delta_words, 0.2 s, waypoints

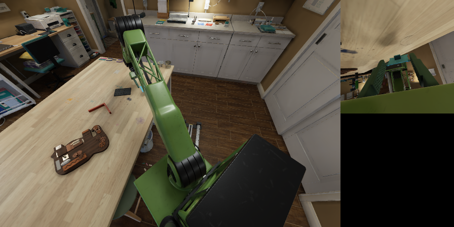R -249 642 834, 45 62 -64, 82 0 58, 61. Base. Camera 710, 0 78 63, 100 0 0

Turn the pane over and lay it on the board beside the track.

R left 50 up 10 near 40 tipaway 9 ccw 19 tipleft 9 close 4 B500500500
